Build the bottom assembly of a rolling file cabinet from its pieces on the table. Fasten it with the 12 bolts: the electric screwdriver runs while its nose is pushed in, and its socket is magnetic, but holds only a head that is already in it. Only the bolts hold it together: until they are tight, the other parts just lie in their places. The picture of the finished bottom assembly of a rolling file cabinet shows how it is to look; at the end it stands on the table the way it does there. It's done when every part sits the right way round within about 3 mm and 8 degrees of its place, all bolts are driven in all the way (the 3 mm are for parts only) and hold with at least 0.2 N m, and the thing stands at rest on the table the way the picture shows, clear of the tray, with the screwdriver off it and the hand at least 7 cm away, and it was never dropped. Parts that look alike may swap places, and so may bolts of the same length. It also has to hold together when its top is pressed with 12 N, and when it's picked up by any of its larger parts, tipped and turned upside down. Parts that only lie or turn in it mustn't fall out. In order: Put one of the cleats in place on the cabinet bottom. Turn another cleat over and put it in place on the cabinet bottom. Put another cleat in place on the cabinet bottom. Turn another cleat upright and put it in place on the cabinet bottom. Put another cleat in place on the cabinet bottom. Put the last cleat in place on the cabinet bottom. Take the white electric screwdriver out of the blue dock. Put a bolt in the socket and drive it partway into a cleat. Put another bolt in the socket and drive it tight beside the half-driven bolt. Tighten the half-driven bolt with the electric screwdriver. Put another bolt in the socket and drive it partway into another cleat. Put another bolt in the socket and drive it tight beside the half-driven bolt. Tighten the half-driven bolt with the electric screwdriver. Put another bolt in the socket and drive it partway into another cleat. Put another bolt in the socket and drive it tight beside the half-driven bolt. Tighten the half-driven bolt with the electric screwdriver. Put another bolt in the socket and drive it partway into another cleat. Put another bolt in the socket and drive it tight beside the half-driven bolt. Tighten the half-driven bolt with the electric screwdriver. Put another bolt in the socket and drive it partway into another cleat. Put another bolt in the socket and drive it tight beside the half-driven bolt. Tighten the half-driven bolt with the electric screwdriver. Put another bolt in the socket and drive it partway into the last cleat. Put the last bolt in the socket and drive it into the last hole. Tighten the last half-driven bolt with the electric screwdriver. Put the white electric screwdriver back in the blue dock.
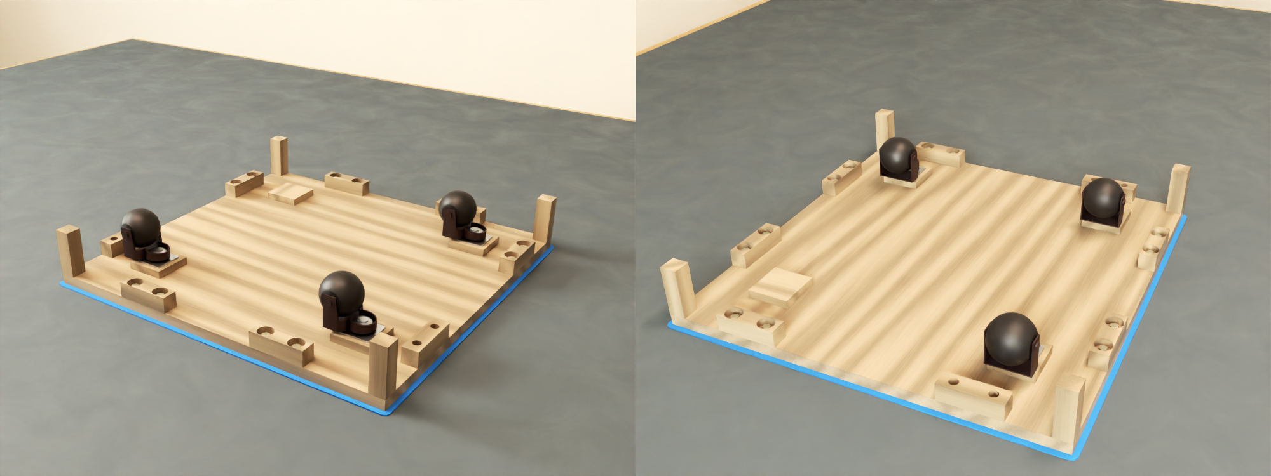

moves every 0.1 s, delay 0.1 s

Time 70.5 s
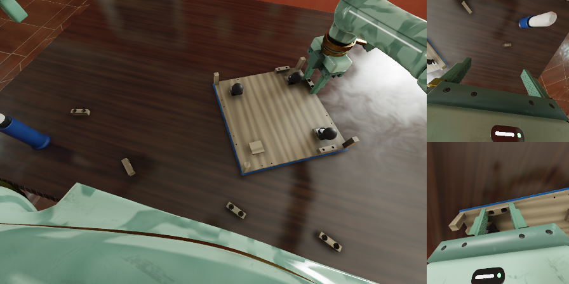C564 R572609357500600499525499403046e583542287 L409539329500600500404500529110e369495270

hold
hold
hold
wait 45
R500500499500500500514
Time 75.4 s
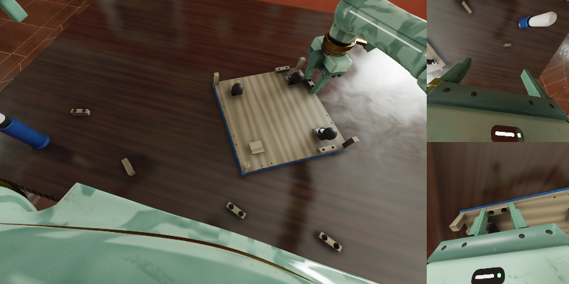C564 R572609357500600500524500403046e583542287 L409539329500600500404500529110e369495270

R500500499500500500508
hold
R500492500 L501503498
R501482499 L502508497
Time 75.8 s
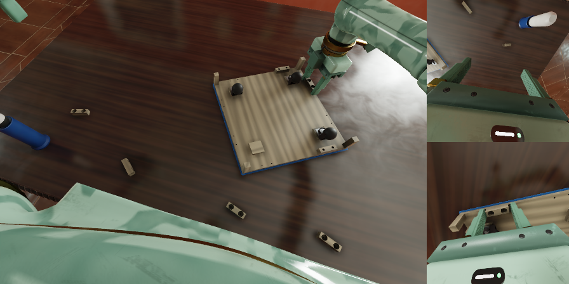C564 R572609357500600499524499403054e583542287 L409539329500600500404500529110e369495270

R505478488500498500500 L503515495
R510480474500494500500 L505522493
R514484461500492500500 L506529489
R514487455500491500500 L505535486e489528499
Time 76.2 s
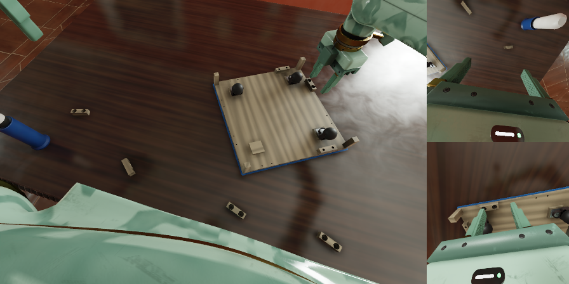C564 R575601350500600500529500404054e592538283 L410547327500600500404500529110e367499270

R514489452499490500500 L506537486
R515490451499490500500 L507536487
R517490451499490501500e534490461 L507534488
R517489451499490501500 L506531488
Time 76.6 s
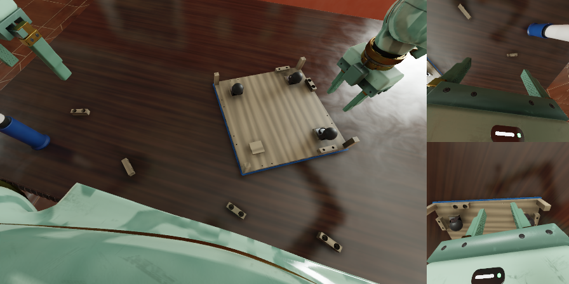C564 R581596330501600501542501409054e611535268 L413562322500600500404500529110e363509269

R516488452499490500500 L504527489
R515488453499491500500 L504522491
R513489459499492501500 L503514495
R512492466499493500500 L502507498
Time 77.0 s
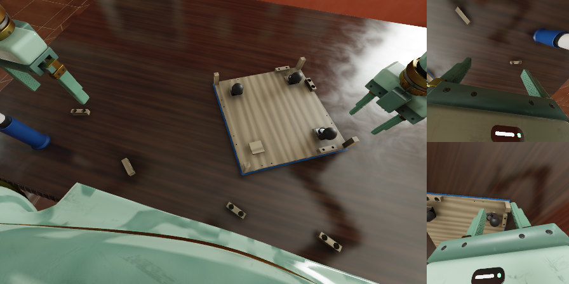C564 R588591311500600501554501416054e623532250 L415573318500600500404500529110e362511269

R508495477499495500500 L501503499
R504497487 L500501499
R502499494499499500500
hold
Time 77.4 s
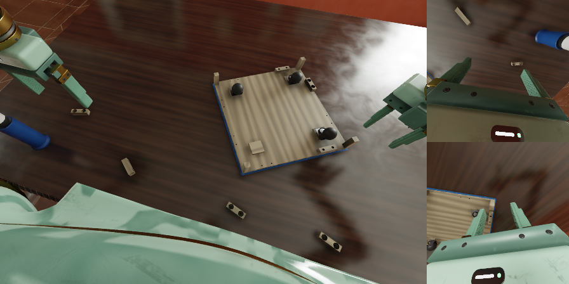C564 R591589302500600501559501419054e627531240 L415575318500600500404500529110e362512269

hold
hold
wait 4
R500497498 L499497500
R501490498 L498491500e503479497
